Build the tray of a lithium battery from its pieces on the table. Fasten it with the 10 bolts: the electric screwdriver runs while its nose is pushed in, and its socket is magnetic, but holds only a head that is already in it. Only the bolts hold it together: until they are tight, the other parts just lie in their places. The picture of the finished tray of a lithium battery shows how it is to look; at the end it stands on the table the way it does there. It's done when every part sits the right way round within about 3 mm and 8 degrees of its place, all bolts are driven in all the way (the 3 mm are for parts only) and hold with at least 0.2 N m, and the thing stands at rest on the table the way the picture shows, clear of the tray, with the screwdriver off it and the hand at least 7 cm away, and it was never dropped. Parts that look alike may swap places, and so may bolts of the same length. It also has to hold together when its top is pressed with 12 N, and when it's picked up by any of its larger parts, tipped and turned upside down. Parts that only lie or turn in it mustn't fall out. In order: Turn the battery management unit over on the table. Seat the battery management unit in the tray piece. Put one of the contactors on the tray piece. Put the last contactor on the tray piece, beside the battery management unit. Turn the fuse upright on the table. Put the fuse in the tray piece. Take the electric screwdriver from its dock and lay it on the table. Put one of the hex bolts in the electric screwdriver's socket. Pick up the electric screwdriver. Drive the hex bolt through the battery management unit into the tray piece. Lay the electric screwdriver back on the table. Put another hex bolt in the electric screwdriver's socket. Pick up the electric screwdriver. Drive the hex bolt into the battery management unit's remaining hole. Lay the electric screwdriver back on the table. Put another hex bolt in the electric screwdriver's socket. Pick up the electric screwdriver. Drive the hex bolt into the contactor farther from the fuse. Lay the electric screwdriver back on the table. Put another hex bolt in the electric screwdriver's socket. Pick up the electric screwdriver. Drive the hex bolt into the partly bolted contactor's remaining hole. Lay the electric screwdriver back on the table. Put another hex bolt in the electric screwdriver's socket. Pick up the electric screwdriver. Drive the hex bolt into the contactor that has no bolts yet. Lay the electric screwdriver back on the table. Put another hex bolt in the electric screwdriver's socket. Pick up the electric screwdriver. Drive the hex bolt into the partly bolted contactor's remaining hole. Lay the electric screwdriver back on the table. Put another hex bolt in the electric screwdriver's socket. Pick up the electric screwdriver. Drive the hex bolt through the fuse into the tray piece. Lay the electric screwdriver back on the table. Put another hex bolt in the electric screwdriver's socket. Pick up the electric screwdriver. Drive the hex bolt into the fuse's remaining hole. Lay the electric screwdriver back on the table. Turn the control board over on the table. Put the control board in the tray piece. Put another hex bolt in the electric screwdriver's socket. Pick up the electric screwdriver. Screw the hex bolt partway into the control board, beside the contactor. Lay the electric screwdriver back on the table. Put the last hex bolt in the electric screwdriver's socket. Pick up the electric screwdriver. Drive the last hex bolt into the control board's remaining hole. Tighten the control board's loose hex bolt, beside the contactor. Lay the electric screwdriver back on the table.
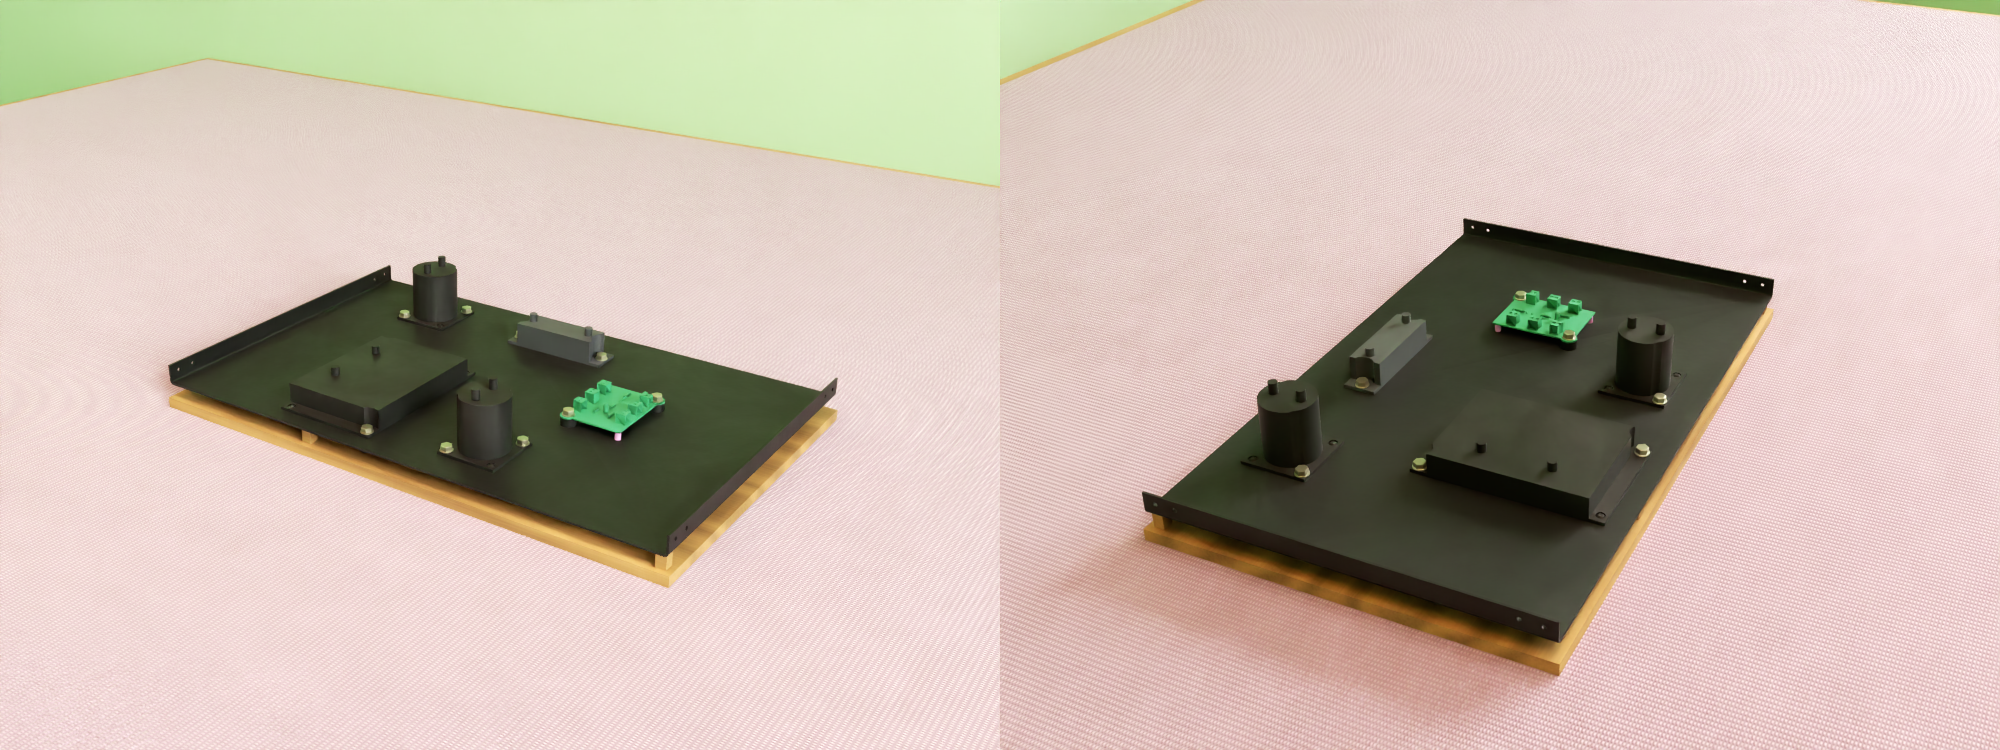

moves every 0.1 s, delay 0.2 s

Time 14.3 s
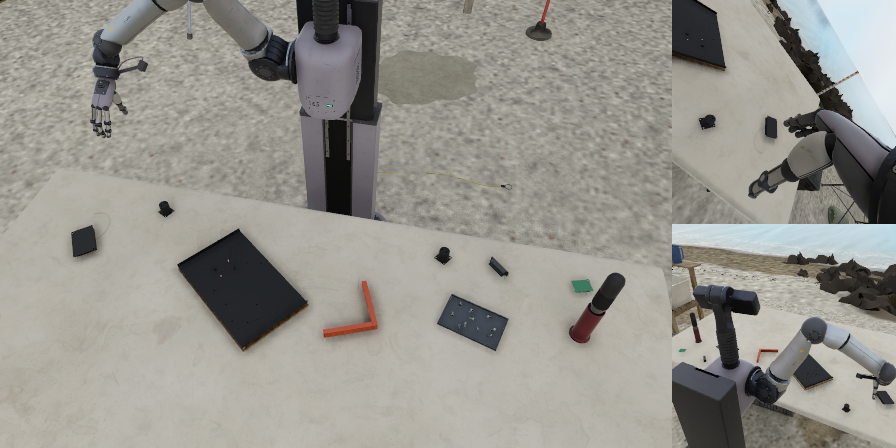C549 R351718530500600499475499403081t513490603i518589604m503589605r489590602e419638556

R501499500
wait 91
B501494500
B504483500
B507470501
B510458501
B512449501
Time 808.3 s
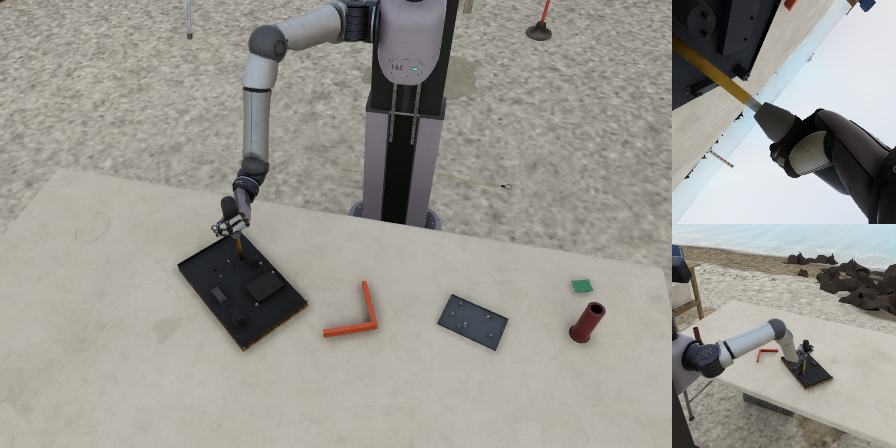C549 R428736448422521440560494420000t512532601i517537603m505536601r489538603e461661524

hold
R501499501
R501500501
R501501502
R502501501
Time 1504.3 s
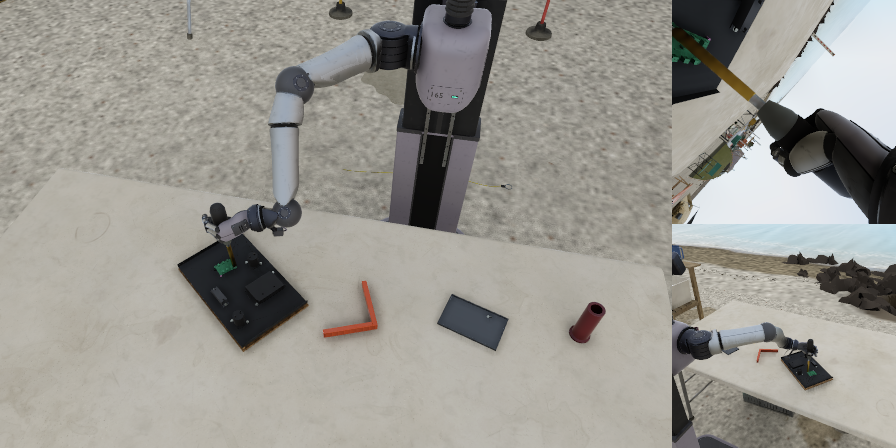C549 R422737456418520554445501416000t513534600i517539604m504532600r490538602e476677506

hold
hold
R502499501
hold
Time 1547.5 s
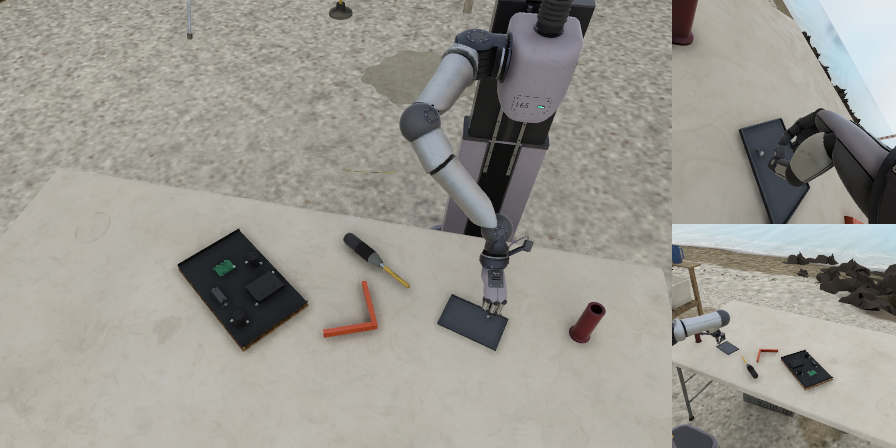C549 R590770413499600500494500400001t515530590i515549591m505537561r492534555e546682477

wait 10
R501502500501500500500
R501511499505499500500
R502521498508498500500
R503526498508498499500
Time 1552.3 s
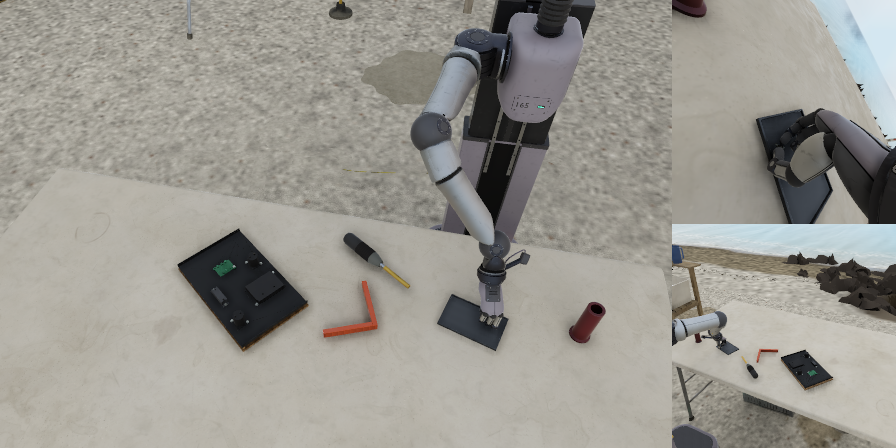C549 R590781413499599510496510401002t514528591i515550592m505537562r492534556e552686474

R501504501
R501499501
hold
hold
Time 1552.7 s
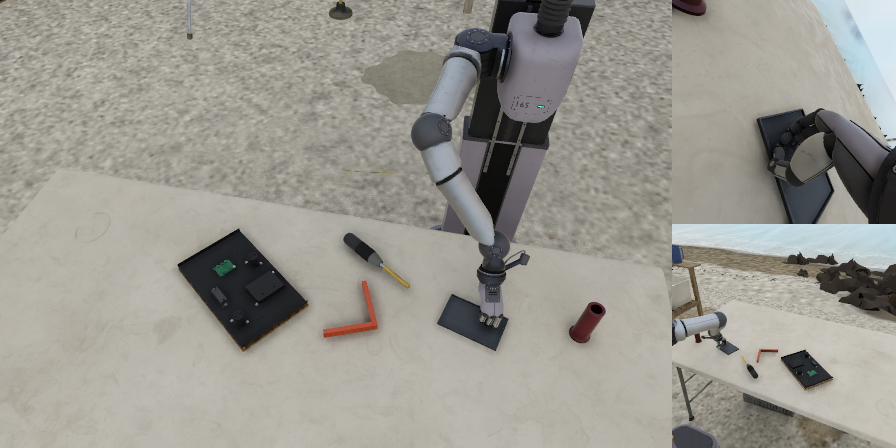C549 R590781413499599510496510401002t514529590i515550591m505537562r492534556e553687474

Ri500501500
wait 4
R501501501
R501502501
Rt500503499i500497499m500500499r500500499
Rt501505498i501495498m500500497r500500497
Rt501506497i501494497
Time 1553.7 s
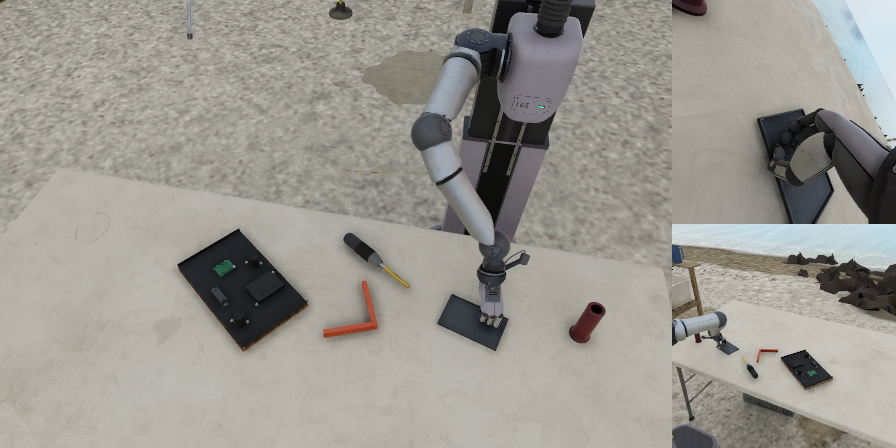C549 R590781414499599510496510401002t514529590i515551591m505537562r492534556e553687474

Rt501505498m500500497
Ri500497499m500500497r500500498
Rr500500498
Rt500503499m500500497r500500498
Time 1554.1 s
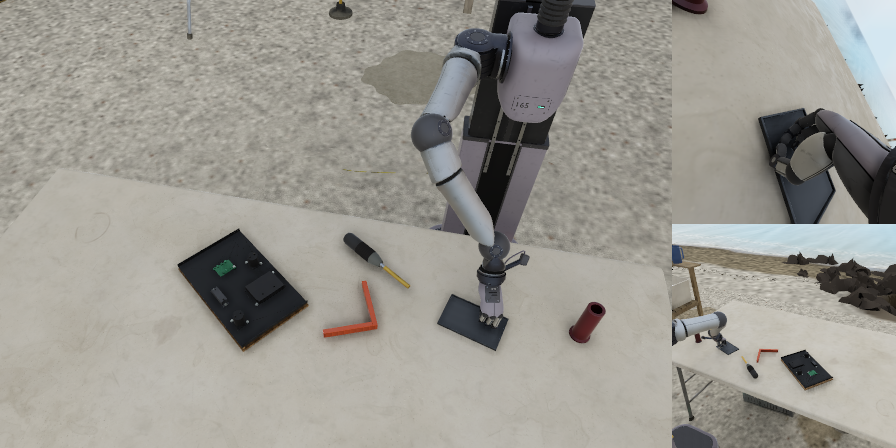C549 R590782414499599510496510401000t515534588i516546589m505536559r492534553e553687474

Ri501497499r500500498
Rt500504499m500500498r500500498
Ri501496499m500500498r500500498
Rr500501498
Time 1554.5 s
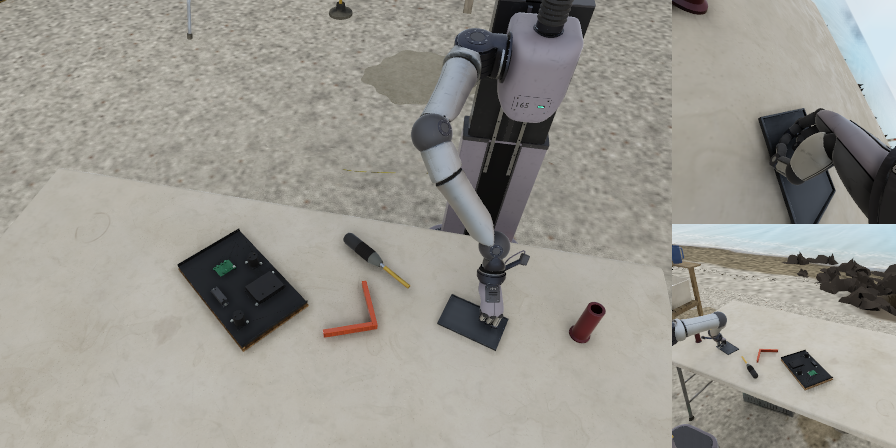C549 R590782414499599510496510401000t515534589i516546590m505537555r492534550e553687474

Rt500504498m500501498
Ri500495498r500501499
Rt500505498r500501499
hold
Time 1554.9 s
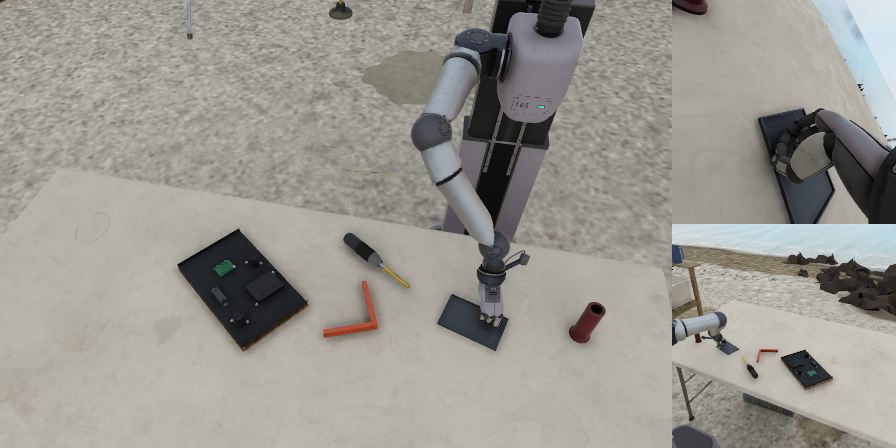C549 R590781414499599510496510401000t515534589i516545590m505537553r492535548e553687474

Rr500501499
Ri501496498
Rt500503498i500497498
R500500500i500498499
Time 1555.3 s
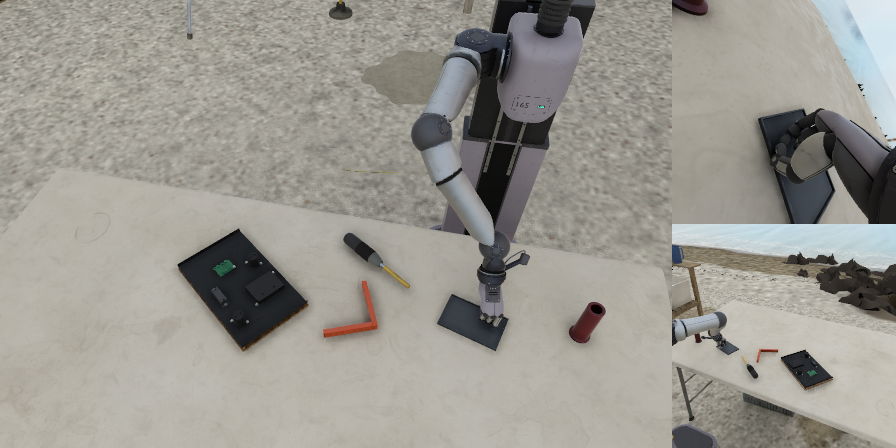C549 R590781414499599510496510401000t515534590i516545591m505538553r492536547e553687474

R500498501t500502499m500500501r500500501
R500496501
R500493501t500501499i500499499m500500502r500499502
R500490501m500500502
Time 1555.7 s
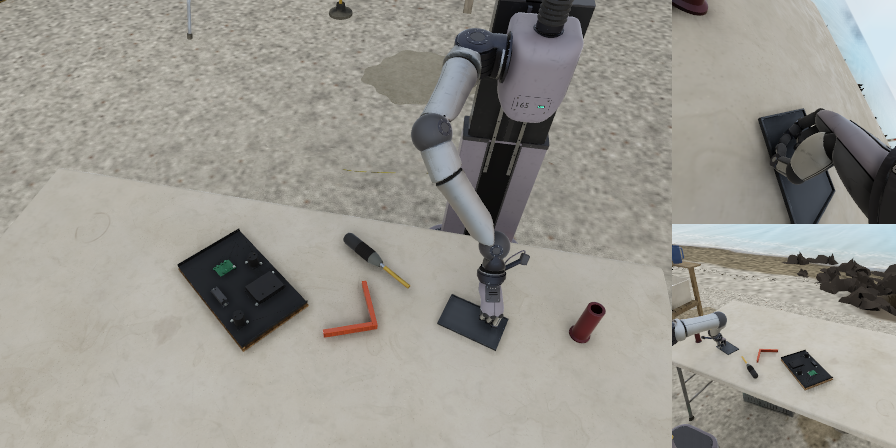C549 R590781414499599510496510401000t515534590i516545591m505537553r492536547e552687474

R500486501r500499502
R500481500t500501500i500499500m500500502
R499479499
R499479500r500500501
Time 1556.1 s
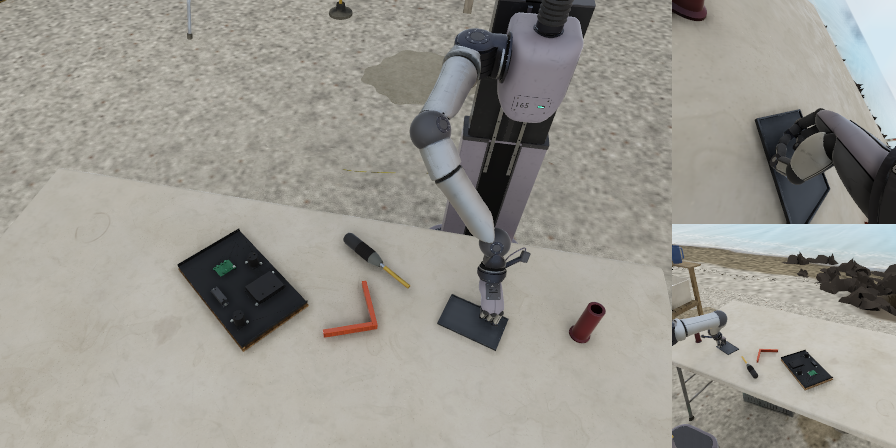C549 R590778414499599510496510401000t515534589i516546590m505537555r492535549e551683474

R500481501
R501483501m500500501
R502487501
R502491500
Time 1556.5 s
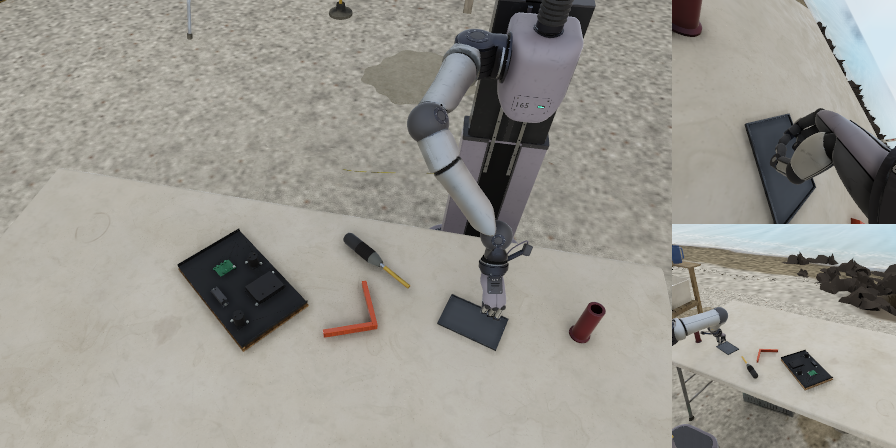C549 R590771414499599510496510401000t515534590i516546591m505537556r492535550e549679475

R502495500
R501497500
R501498500
hold
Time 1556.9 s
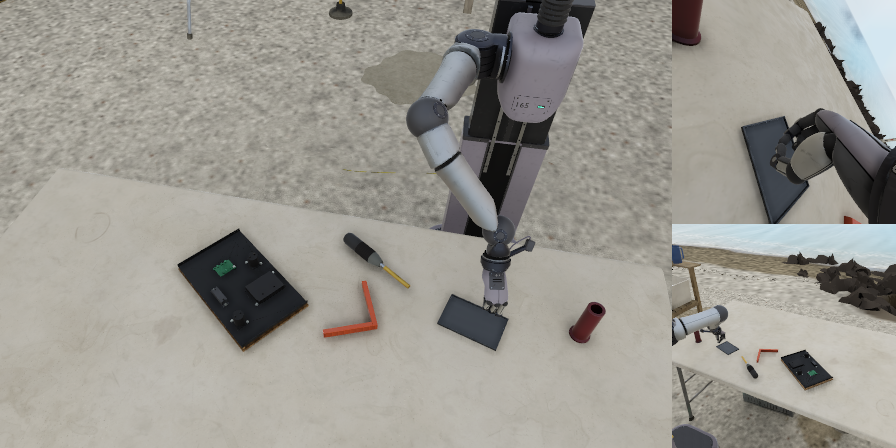C549 R590768414499599510496510401000t515534590i516546591m505537557r492535550e549677475

hold
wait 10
Ri500498499
hold
hold
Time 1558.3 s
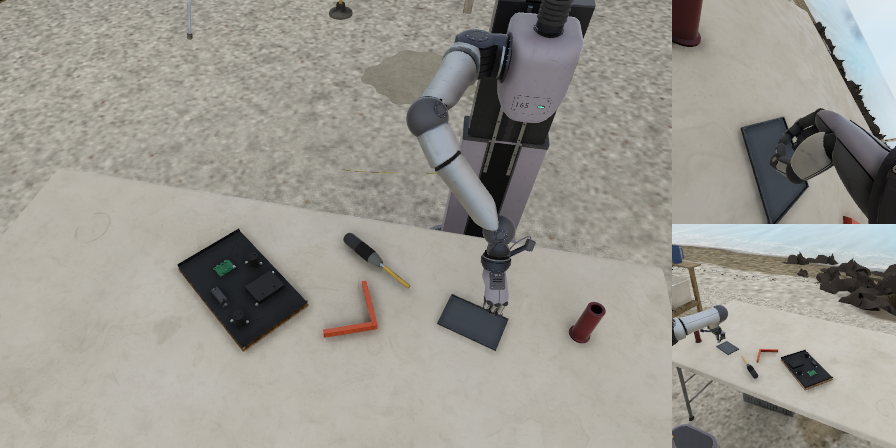C549 R590768414499599510496510401000t515534590i516546591m505537557r492535550e549677475

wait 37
R499499501
R497499501500501500500
R493499502501504500500
R489500504501506500500e493502504
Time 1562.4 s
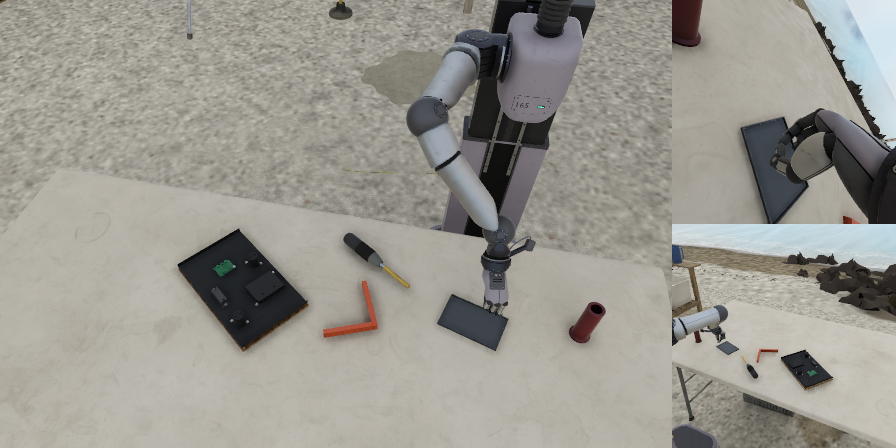C549 R590768414499599510496510401000t515534590i516545591m505537557r492535550e549677475

R483500505502509501500
R476501505502511501500
R469500505503514501500
R464500507504517501500
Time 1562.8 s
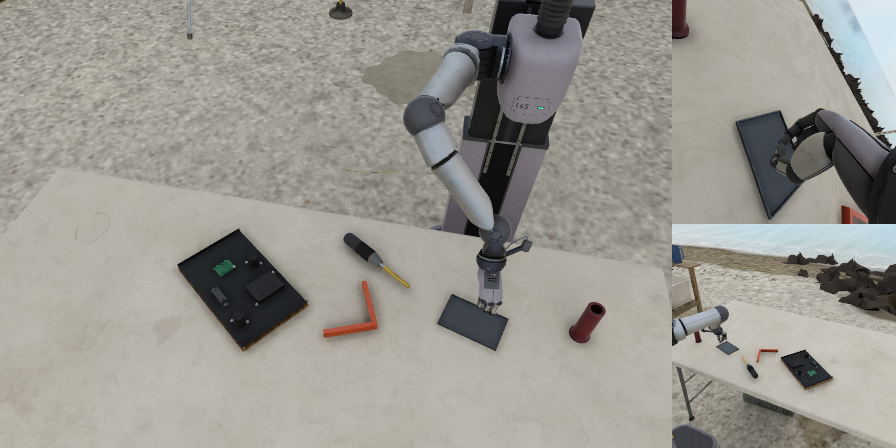C549 R585768415500599512488512401000t515534590i516545591m505537557r492535551e546677476

R459499508504519501500
R456499510504521501500e483499513
R454500511505522501500
R454501510505522500500
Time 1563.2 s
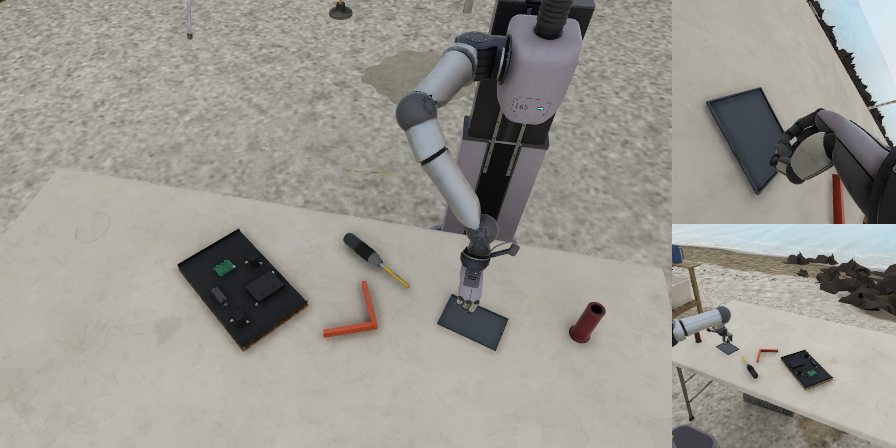C549 R572768417502599516468516406000t515534590i516545591m505537557r492535551e541676480

R455501509505522500500
R457500508504521500500
R461499508504518500500
R465498507503516499500
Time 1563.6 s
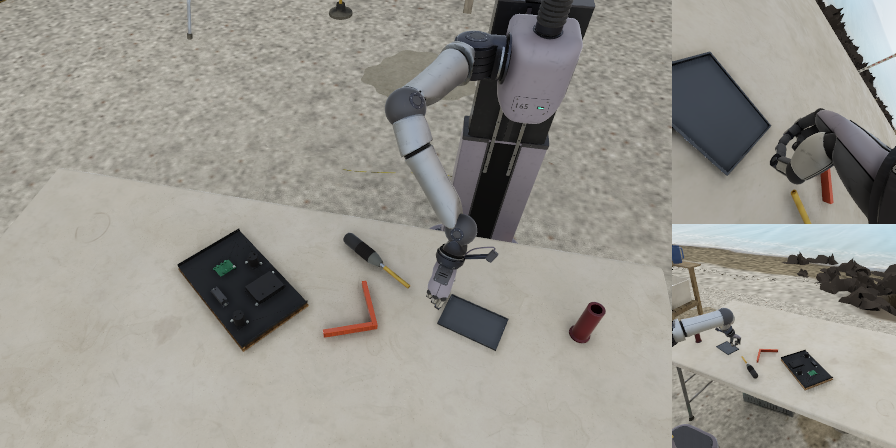C549 R557769421507598521445521419000t515534590i516545591m505537557r492535551e537676484

R472498506503513499500
R477499505502511500500
R485500504502507500500
R490500503501505500500
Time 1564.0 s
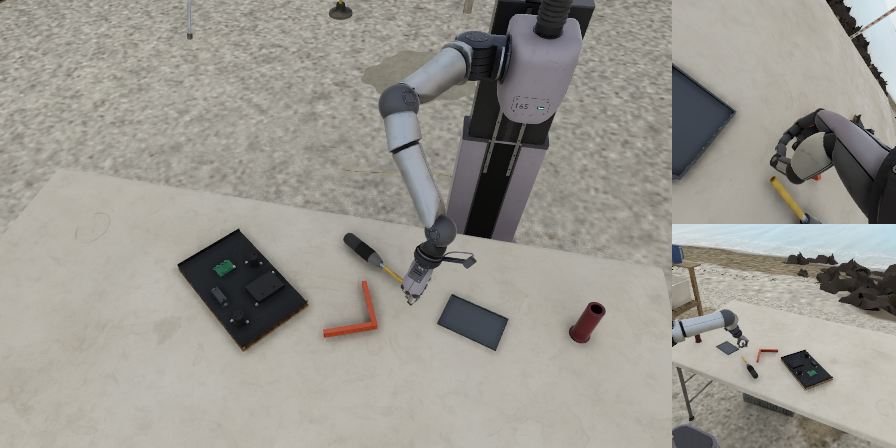C549 R545768423512597523431525432000t515534590i516545591m505537557r492535551e534676487

R495499502
R498499502
hold
hold
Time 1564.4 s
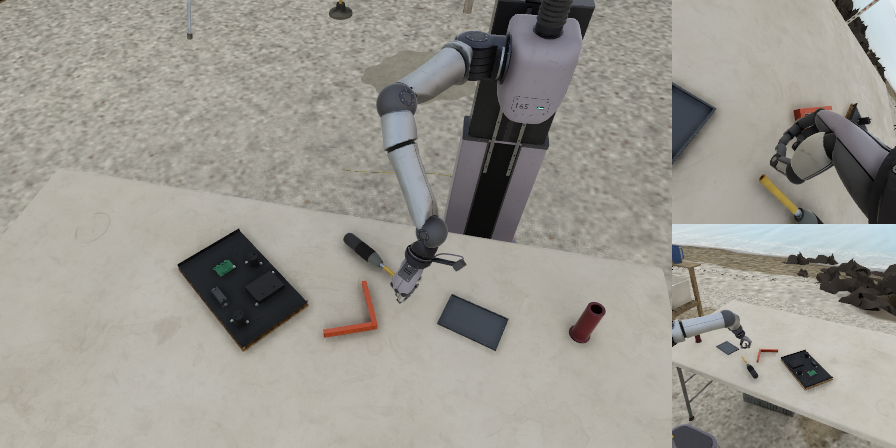C549 R542769424514596523428526436000t515534590i516545591m505537557r492535551e534676487

hold
hold
hold
hold
hold
R501499500
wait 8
R501499501
R502500502499500501500
R503502504498500503500
R505504507496500505500
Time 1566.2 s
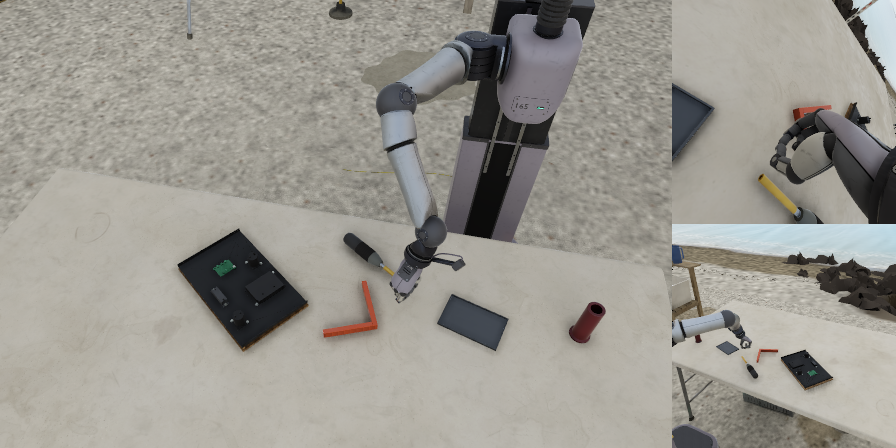C549 R542769424513596523427525436000t515534590i516545591m505537557r492535551e533676487

R507506510494500507500
R509509512493500508500
R510511513492500509500e499506502
R510512514492500509500
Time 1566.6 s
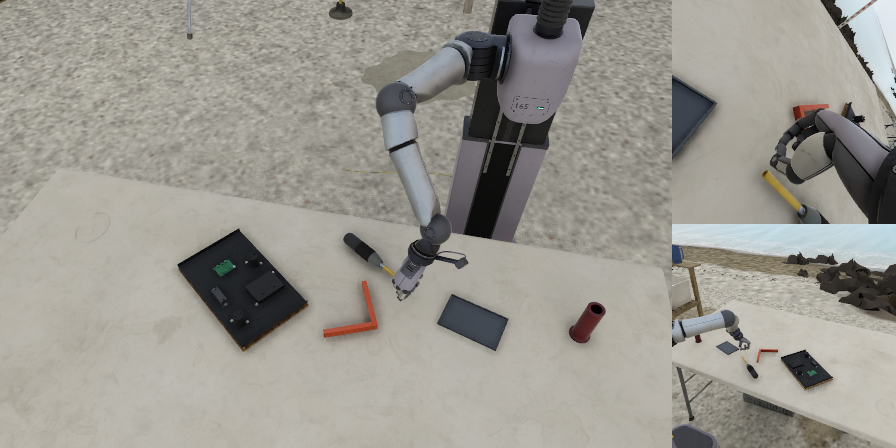C549 R543771427506598517426516435000t515534590i516545591m505537557r492535551e533676487

R508512513492500508500
R506510511493500506500
R505510508495500504500
R502508505
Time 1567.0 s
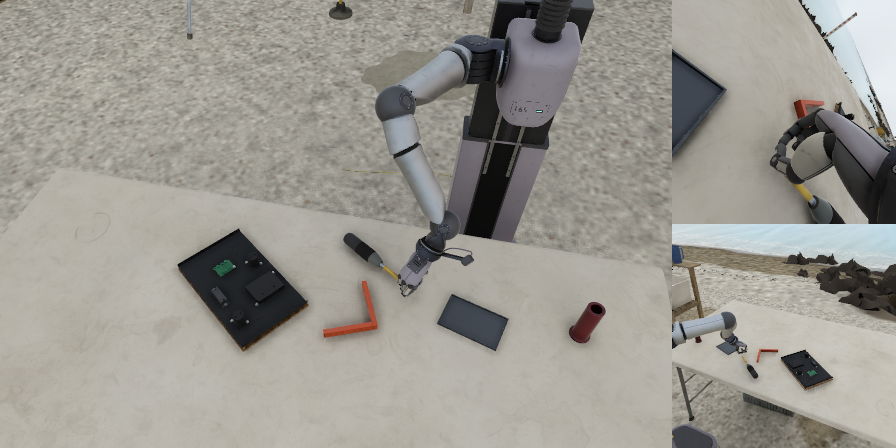C549 R545775431497600508425503434000t515534590i516545591m505537557r492535551e533679488

R500505502
R499502501500500501500
R500501501
hold
